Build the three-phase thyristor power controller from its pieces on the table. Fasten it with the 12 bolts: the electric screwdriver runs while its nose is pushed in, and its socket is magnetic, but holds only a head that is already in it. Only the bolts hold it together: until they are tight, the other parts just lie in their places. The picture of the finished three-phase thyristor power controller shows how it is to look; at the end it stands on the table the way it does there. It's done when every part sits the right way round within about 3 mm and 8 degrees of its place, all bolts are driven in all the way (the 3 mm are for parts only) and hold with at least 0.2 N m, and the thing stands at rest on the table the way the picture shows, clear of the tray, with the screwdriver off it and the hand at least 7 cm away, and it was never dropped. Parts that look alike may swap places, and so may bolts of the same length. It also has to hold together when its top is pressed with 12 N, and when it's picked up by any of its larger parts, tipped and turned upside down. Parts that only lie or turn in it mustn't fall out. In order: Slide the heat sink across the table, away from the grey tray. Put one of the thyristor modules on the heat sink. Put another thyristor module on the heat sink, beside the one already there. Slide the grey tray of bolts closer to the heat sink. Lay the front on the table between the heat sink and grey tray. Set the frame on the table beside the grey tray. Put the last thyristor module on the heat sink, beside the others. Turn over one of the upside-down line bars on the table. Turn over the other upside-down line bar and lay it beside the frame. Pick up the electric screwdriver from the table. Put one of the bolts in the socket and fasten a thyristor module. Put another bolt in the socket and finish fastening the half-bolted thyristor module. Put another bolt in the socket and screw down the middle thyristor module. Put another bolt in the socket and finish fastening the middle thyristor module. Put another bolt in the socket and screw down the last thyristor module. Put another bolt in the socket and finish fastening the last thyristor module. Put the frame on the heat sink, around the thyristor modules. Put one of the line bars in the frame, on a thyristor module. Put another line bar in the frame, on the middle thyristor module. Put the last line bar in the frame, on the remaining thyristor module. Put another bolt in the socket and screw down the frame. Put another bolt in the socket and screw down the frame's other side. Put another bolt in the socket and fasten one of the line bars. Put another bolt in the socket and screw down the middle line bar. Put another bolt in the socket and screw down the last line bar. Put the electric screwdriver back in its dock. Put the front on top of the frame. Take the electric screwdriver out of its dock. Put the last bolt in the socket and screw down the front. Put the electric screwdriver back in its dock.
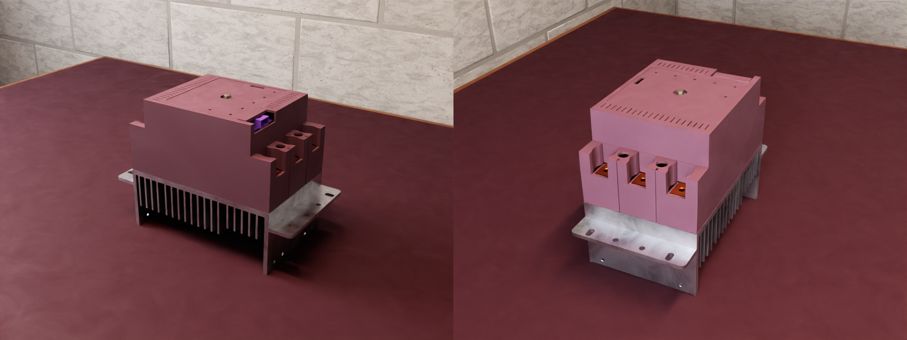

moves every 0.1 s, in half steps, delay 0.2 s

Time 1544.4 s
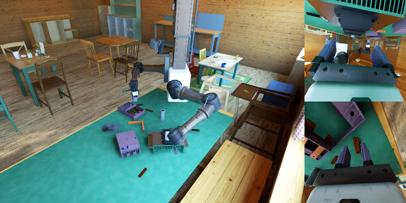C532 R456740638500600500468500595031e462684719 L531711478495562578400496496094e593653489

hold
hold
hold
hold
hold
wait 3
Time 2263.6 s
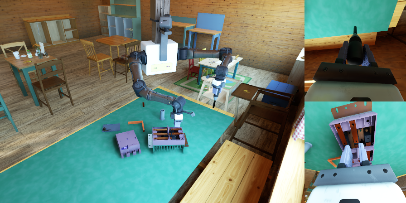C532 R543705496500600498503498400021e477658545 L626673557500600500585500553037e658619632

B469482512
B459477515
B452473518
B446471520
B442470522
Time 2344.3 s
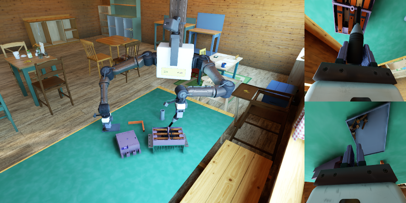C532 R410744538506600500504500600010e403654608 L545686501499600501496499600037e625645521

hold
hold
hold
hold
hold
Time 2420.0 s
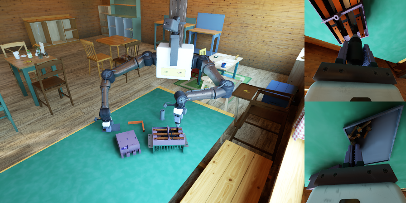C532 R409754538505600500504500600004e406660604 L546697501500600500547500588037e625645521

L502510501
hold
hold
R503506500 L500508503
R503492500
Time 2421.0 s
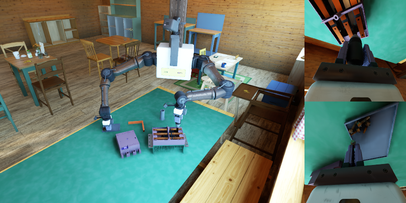C532 R410748538505600500504500600004e404656606 L546698501500600500547500588037e625646521

R504502501 L502510501
R502500501
L500510503
hold
hold
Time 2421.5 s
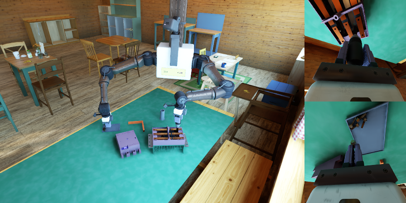C532 R410743538505600500504500600004e403653607 L546698501500600500547500588037e625646521

hold
L500510500
hold
L500510503
L500510503
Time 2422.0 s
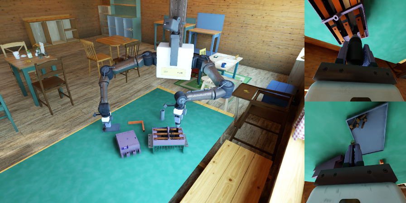C532 R409743538505600500504500600004e403653607 L546698501500600500547500588037e625646521

hold
L502510501
hold
L500510503
L500510503
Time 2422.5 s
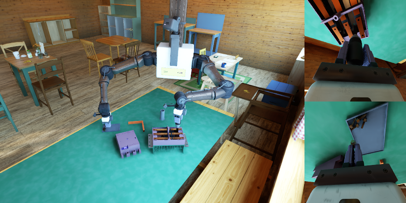C532 R409743538505600500504500600004e403653607 L546699501500600500547500588037e625646521

hold
hold
hold
L502508501
hold
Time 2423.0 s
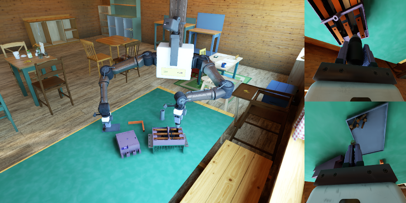C532 R409743538505600500504500600004e403653607 L546699501500600500547500588037e625646521

hold
hold
hold
L502510501
hold
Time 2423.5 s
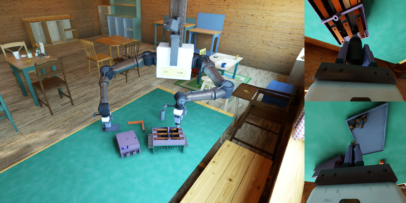C532 R409743538505600500504500600004e403653607 L546699501500600500547500588037e625646521

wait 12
L500508503
hold
hold
hold
hold
hold
hold
hold
hold
hold
hold
hold
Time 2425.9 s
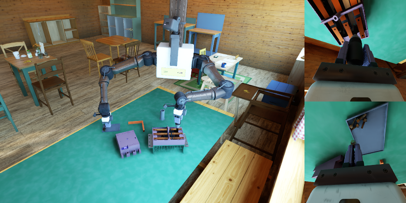C532 R409743538505600500504500600004e403653607 L546699501500600500547500588037e625646521

hold
hold
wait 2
L502506501
L502494501
L502474501
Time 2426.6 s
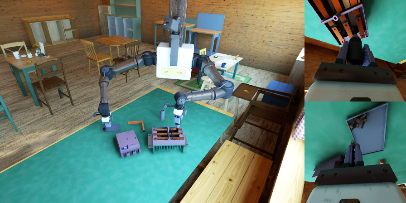C532 R409743538505600500504500600004e403653607 L546699501500600500547500588037e625646521

L502440501
L499408502
L497432497
L498474499
L499498502
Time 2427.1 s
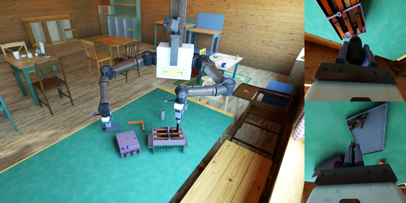C532 R410743538505600500504500600004e403653607 L546686502500600500547500588037e626641521

hold
hold
hold
hold
hold
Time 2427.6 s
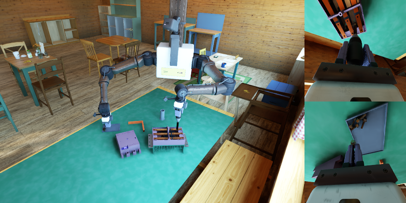C532 R409743538505600500504500600004e403653607 L546685502500600500547500588037e625639521

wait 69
L501494498
L501470498
L503444500
L503430500
L501432498
L500456500
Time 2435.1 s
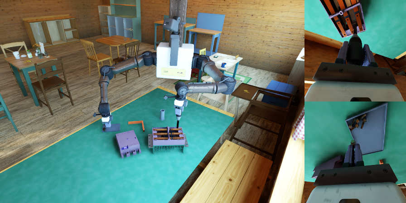C532 R409743538505600500504500600004e403653607 L546679502500600500547500588037e626637520

hold
hold
hold
hold
hold
hold
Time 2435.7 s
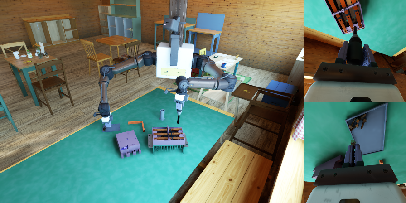C532 R409743538505600500504500600004e403653607 L546670502500600500547500588037e626632520

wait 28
R501500498501504498500 L495498503499500502500
R505500497503518500500 L476504514498494509500
R510500498506534499500 L454510527497488516500
R513500497508550499500 L434520542498480524500e483524496
R515500497510562498500e503504490 L422526550499476530500
R518500497511570499500 L417530553499474533500
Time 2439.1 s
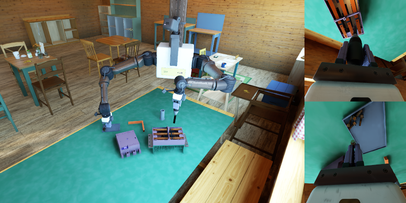C532 R411743538506600502521497598004e403653607 L540672506492600498541505591037e624634520

R515496497511570499500 L413528552500476534500
R514502502513570500500 L413538552503476534500
R515500504512570502500 L416538555503476534500
R513500506513570503500 L418542554505476535500
R512498505513570503500e501496493 L421544551506478534500
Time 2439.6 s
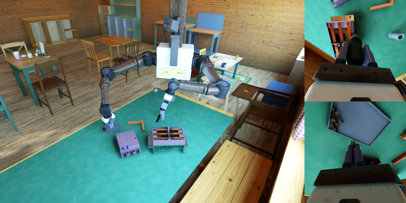C532 R415743537509599507574488566004e404654604 L517681519464593494517513598037e616644520

R511498506513570503500 L423546553507480532500
R509496505515568504500 L421546554509480533500
R508498509515568504500 L423546555509480533500
R508500509516570506500 L424548554510482535500
R505500509516570506500 L424550554512484533500
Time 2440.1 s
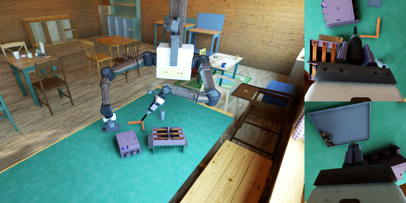C532 R418742539512598513599487508004e404655603 L497693533440579490494508599037e606664524

R505498509516568508500 L424552554512484533500
R503498513516568508500e498494499 L425552550512484533500
R501500514516568508500 L428554549513486531500
R498498514518568510500 L431558549513486531500
R500498516518566510500 L433558546513488529500
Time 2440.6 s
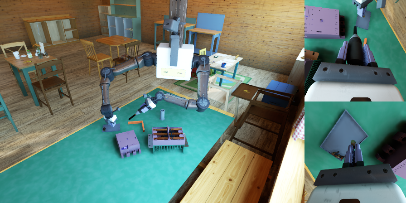C532 R419742542515597518588495452004e404655603 L479705545423562487480496598037e594688538

R499498517519566511500 L439552533509492520500
R499500517519564511500 L446540515505496512500
R498500512516554508500 L456528500
R498500509512540507500 L470516496
R498500506507522504500 L484508497499500502500
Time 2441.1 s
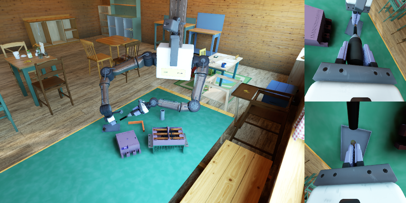C532 R418742546518595524544514412004e404655604 L462719555413547485474481595037e584704557

hold
hold
R501500498
hold
hold
hold
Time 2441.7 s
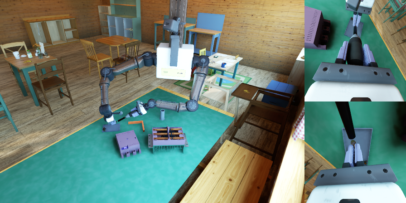C532 R418742548520594526527520406004e404655605 L458721554412546485474481595037e580704558

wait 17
R500500500500500500504
R506496499
R513492500e498490499
hold
R504496498
hold
hold
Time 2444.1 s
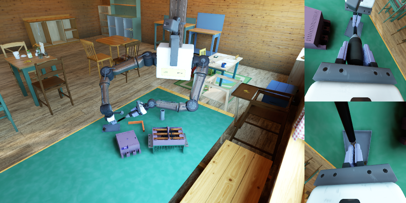C532 R420741548520594526527520406004e404654604 L458721554412546485474481595037e580704559

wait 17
R500498500
hold
R503496500
R506496502
R507494501
R509494502
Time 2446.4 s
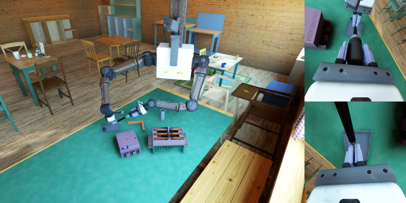C532 R421740548520594526527520406004e404654604 L458721554412546485474481595037e580704559

R510494500
R512494502
R512494502
hold
hold
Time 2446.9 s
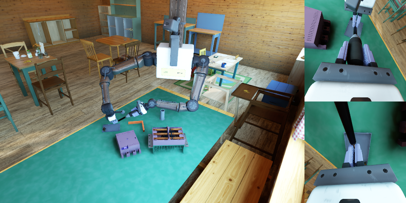C532 R422739548520595526527520406004e403653605 L459721554412545485474481595036e581704558

hold
R504500498
R503500500
R504500501
hold
R502498501
R500500500
R498500499
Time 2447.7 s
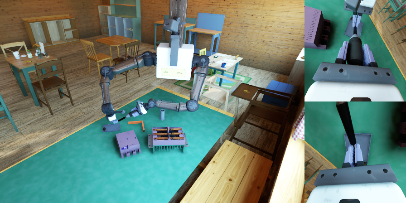C532 R423739548520595526527520406004e403653605 L458721554412546485474481595037e581704558

R501500498500500500500
hold
hold
hold
hold
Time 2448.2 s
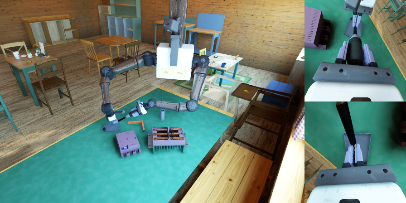C532 R422739548519595526527520406004e403653605 L458721554412546485474481595037e580704558

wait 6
R507496501
R512492502
R512492502
hold
hold
hold
R506500499
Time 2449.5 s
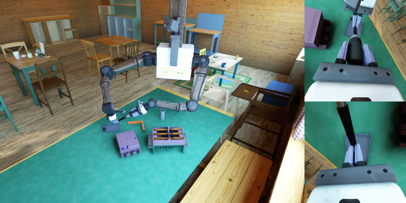C532 R423738548519595526527520406004e403653606 L459721554412546485474481595037e581704558

R504500501
hold
hold
R503500500
R500502500
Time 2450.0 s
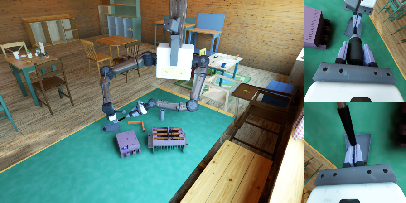C532 R423739548519595526527520406003e403653606 L459721554412546485474481595037e581704558

hold
hold
hold
R503498500
hold
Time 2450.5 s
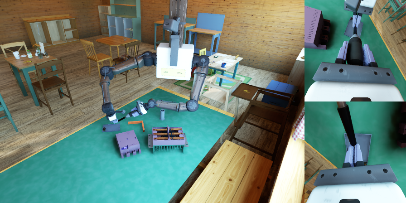C532 R423739548519595526527520406003e403653605 L458721554412546485474481595037e580704558

hold
hold
hold
hold
hold
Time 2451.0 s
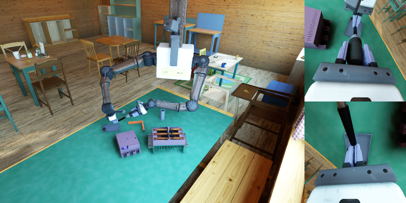C532 R423739548519595526527520406003e403653605 L458721554412546485474481595037e580704558

hold
hold
hold
hold
hold
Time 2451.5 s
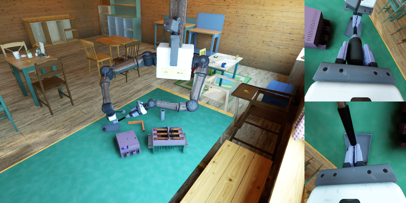C532 R423739548519595526527520406003e403653605 L458721554412546485474481595037e581704558

hold
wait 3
R503502500501500498514
R503502500501500498509 L497500497
hold
R491504498 L507492498
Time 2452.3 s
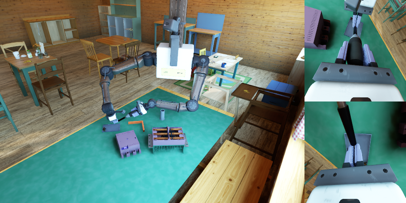C532 R423739548520595526527520406004e403653605 L458721554412546485474481595037e580704558

R477512496498500499500 L522484502
R471512494497494497493 L536472485502498494500e527482468
R474506494494484498500 L543460463507498482500
R481496492488468495500 L545444439508498475500
R486488491485456493500 L549440429509498471500
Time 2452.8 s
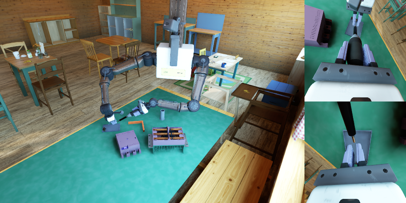C532 R419741548520594526528519406010e404654605 L462719554413548485473481594037e584703556

R490488497484448492500 L549438429510498469500
R490492497484446492500 L552434428510496466500
R491494495484446492500 L553434424510496466500
R492494494485448493500e496490505 L551436426508496468500
R490494497485446493500 L553438427508496468500
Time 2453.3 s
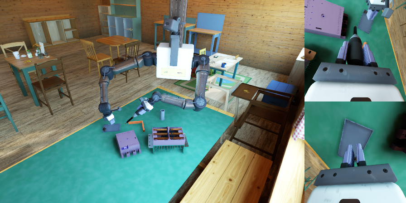C532 R416739546517596521563505423010e403653607 L475704537430570488466481592037e588684537

R487496497484446494500 L553438427508494468500
R487498497484446494500 L553436427508494468500
R490500497485446496500 L553434424507494467500
R490500497485446496500 L555434424507496467500
R488500495487446497500 L555434424507496467500
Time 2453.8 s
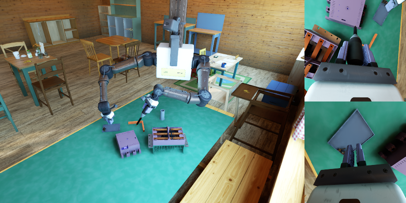C532 R413738545514598515592492462010e402652609 L489688518454588492457485589037e590665525

R487502497487446497500 L557436425507494467500
R486504498487444497500 L557432425507494467500
R486504498487444500500e497494503 L556434427507494467500
R484504497487446500500 L553442430506494468500
R484506497487446500500 L538478448504496477500
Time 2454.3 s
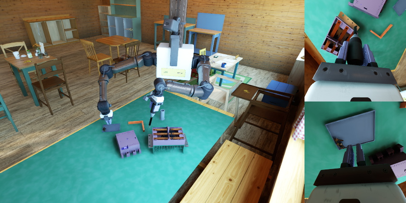C532 R410738544512599509598487512010e401652611 L503672499483598497450494587037e588646520

R486510501489446501500 L519522471502498488500
R487510503489444501500 L505558491499498494500
R484510500489444501500 L501570496
R483512499489444504500 L500574497500500500500
R486514498489446504500 L500572497
